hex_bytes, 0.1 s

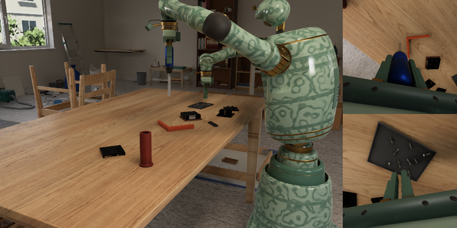R 204 365 1849, 0 100 0, -3 0 100, 8. L -10 106 1305, -1 100 -1, -5 1 100, 34. Base. Camera 427, 0 25 97, 100 0 0

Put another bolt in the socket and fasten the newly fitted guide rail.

80680282B8007FF7F2EB0800800800800800800FFC800800800
